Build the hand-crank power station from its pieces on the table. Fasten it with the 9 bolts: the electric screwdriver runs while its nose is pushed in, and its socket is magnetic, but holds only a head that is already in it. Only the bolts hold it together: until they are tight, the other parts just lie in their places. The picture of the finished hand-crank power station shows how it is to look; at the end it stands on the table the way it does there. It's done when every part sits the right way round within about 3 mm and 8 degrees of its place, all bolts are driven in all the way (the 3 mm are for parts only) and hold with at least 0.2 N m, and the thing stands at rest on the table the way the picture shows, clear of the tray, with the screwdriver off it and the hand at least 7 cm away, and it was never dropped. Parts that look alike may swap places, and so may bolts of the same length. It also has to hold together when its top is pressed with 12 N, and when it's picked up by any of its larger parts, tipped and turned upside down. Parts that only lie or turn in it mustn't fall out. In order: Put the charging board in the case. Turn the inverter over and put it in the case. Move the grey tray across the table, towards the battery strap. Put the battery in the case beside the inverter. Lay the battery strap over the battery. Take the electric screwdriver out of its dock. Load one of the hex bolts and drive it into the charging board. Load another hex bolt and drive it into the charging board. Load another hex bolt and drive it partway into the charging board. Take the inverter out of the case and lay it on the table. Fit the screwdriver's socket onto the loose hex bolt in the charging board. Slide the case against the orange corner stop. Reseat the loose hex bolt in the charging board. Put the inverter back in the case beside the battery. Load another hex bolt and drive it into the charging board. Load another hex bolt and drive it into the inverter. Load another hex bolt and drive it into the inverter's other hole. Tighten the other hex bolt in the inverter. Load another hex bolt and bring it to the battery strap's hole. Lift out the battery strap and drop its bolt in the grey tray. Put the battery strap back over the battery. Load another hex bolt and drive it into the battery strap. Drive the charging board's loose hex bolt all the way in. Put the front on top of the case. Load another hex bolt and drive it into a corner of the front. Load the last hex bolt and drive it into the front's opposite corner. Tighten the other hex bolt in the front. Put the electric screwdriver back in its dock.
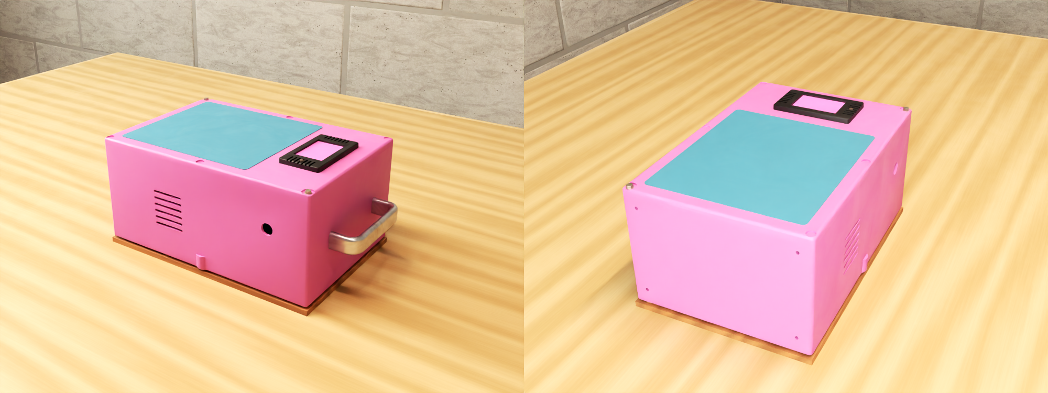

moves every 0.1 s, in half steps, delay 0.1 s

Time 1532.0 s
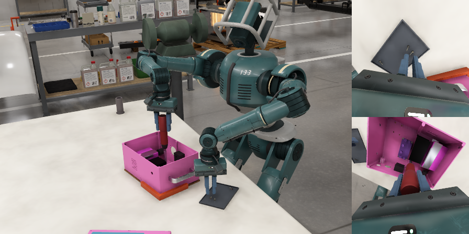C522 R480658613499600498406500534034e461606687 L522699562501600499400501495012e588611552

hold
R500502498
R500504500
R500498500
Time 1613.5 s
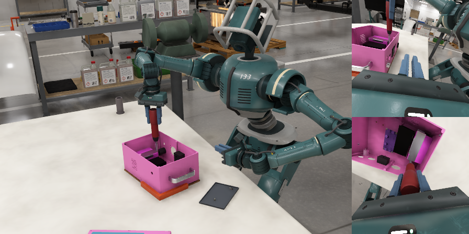C522 R470658629500600498406500533034e458606704 L531671598442509581581500558009e634642556

R500504500
R500502500
R500502500
R500498500
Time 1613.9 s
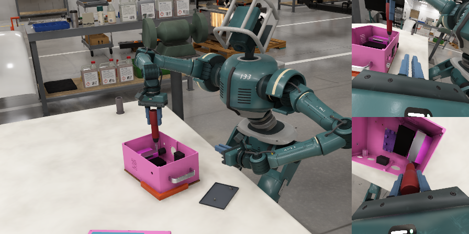C522 R470658629500600498406500533034e458607704 L531671598442509581581500558009e634642556

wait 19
R502496498
R502498498
R500500500
R500504502
R500504500
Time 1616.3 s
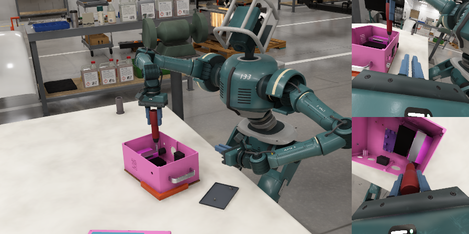C522 R470659628500600498406500533034e458607704 L531671598442509581581500558009e634642556

R500504500
R500504500
R500504502
R500504500
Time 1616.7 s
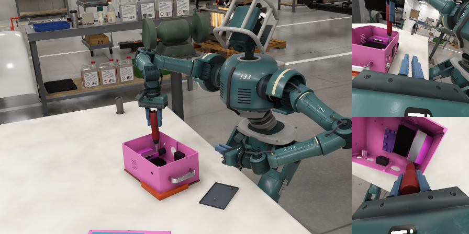C522 R470660628500600498406500533034e457607704 L531671598442509581581500558009e634642556

R500504500
R500498500
hold
hold
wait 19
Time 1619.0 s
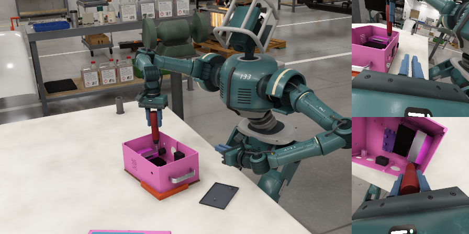C522 R470660629500600498406500533034e457608704 L531671598442509581581500558009e634642556

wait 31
R502500500
R502502500
R500506500
R500508500500500500500
R500508500
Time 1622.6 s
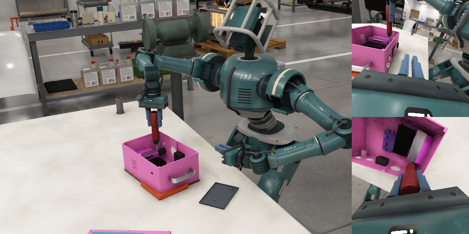C522 R470661629499600498406500533034e457608704 L531671598442509581581500558009e634642556

hold
hold
R500508500
hold
hold
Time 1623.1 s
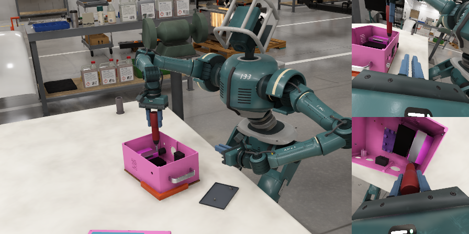C522 R470661629499600498406500533034e457608704 L531671598442509581581500558009e634642556

hold
hold
R498508502
hold
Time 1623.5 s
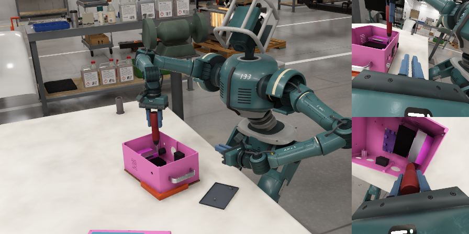C522 R470661628499600497406500533034e457608704 L531671598442509581581500558009e634642556

hold
hold
hold
hold
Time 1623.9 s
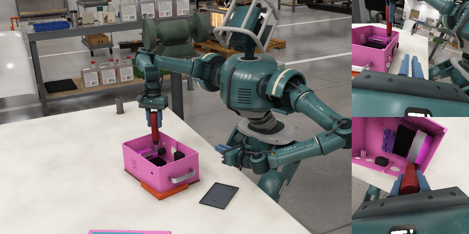C522 R470661629499600498406499533034e457608704 L531671598442509581581500558009e634642556

hold
R500508502
hold
hold
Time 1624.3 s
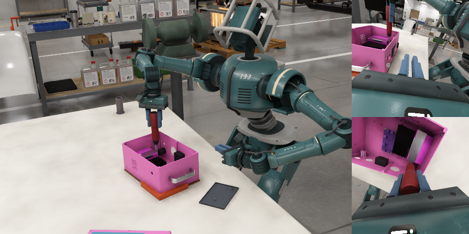C522 R470661629499600498406499533034e457608704 L531671598442509581581500558009e634642556

hold
hold
hold
hold
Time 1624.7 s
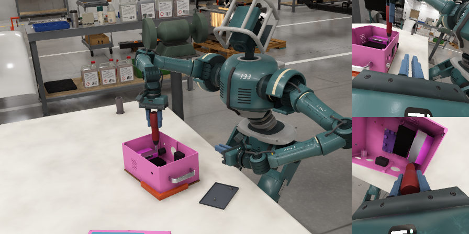C522 R470661628499600497406500533034e457608704 L531671598442509581581500558009e634642556

hold
hold
R502508502
R502510502e484580489
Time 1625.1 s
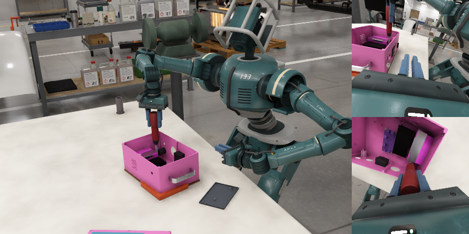C522 R470661628498600497406499533034e457608704 L531671598442509581581500558009e634642556

hold
R498508502
R496496500
R496492498
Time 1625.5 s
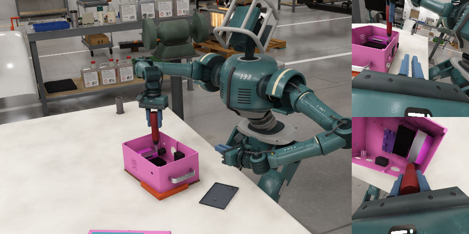C522 R470661628498600497406499533034e455617703 L531671598442509581581500558009e634642556

R500494500
R504496502
hold
hold
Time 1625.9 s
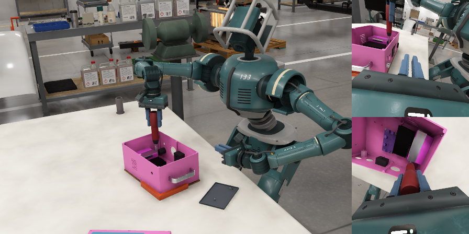C522 R470660628498600498406499534034e455617703 L531671598442509581581500558009e634642556

R502496502
hold
hold
hold
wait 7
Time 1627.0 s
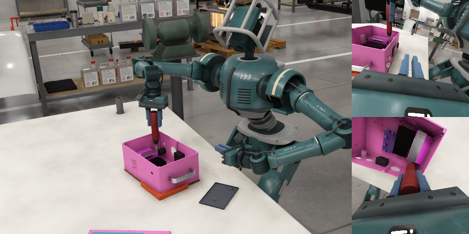C522 R470660628498600497406499533034e455617703 L531671598442509581581500558009e634642556

hold
R498496500
R496496498
R494500498
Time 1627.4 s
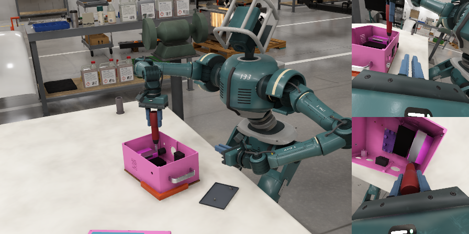C522 R470660628499600498406500533034e455617703 L531671598442509581581500558009e634642556

R496502498
hold
R498502500
hold
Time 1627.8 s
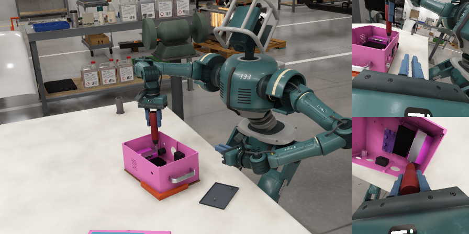C522 R470660628500600499406500533034e456617702 L531671598442509581581500558009e634642556

hold
hold
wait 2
R498496500
R500494498
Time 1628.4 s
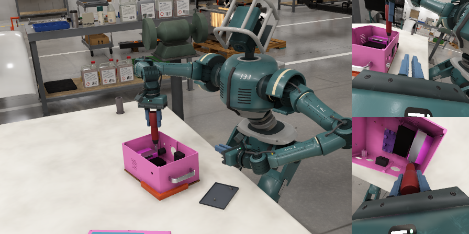C522 R470660628500600498406500533034e455617702 L531671598442509581581500558009e634642556

hold
hold
hold
hold
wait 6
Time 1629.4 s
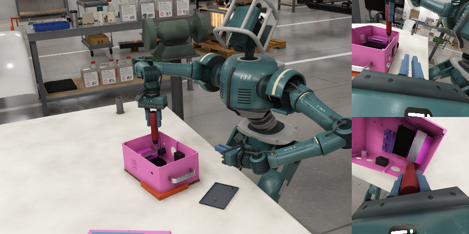C522 R470660628500600499406500533034e456617702 L531671598442509581581500558009e634642556

hold
R500494500
hold
hold
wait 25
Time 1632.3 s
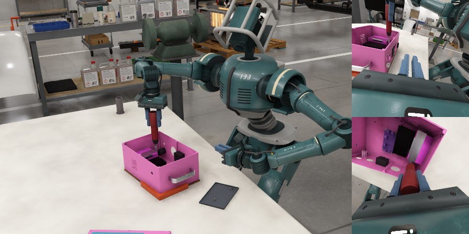C522 R470660628500600498406500533034e456617702 L531671598442509581581500558009e634642556

hold
hold
hold
hold
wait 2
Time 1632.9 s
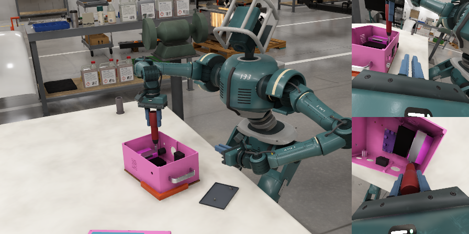C522 R470660628500600498406500533034e456617702 L531671598442509581581500558009e634642556

hold
hold
hold
hold
hold
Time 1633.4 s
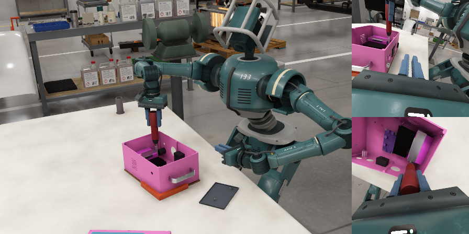C522 R470660628499600498406500533034e456617702 L531671598442509581581500558009e634642556

hold
hold
hold
hold
hold
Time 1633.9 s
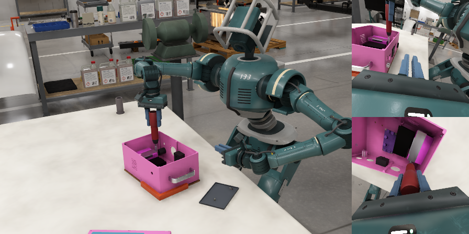C522 R470660628499600498406500533034e456617702 L531671598442509581581500558009e634642556

hold
hold
hold
hold
hold
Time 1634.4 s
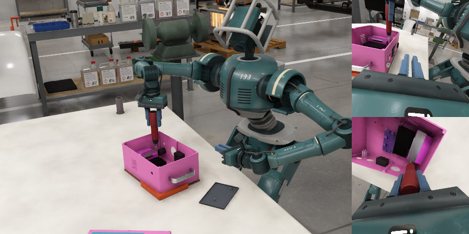C522 R470660628499600498406500533034e456617702 L531671598442509581581500558009e634642556

hold
hold
hold
hold
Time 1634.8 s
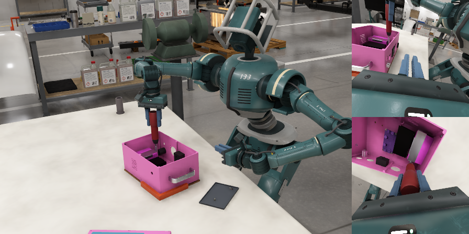C522 R470660628499600498406500533034e456617702 L531671598442509581581500558009e634642556

hold
hold
hold
hold
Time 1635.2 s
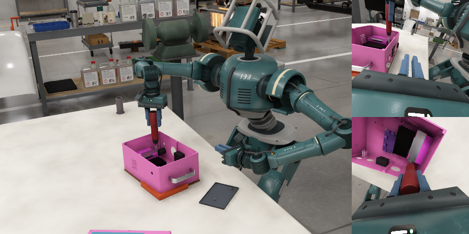C522 R470660628499600498406500533034e456617702 L531671598442509581581500558009e634642556

hold
hold
hold
hold
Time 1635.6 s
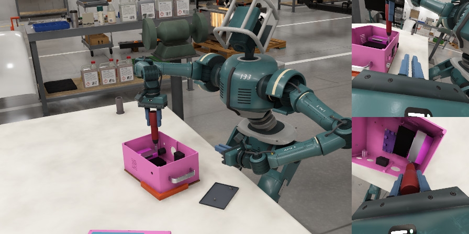C522 R470660628499600498406500533034e456617702 L531671598442509581581500558009e634642556

hold
hold
hold
hold
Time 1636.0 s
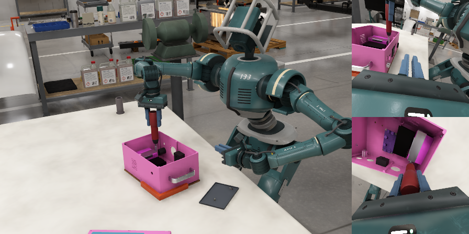C522 R470660628499600498406500533034e456617702 L531671598442509581581500558009e634642556

hold
hold
hold
hold
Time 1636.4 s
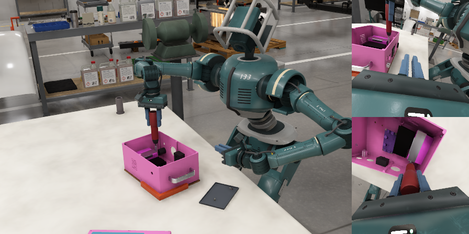C522 R470660628499600498406500533034e456617702 L531671598442509581581500558009e634642556

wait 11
R498498498
hold
hold
R498496500
R498494500
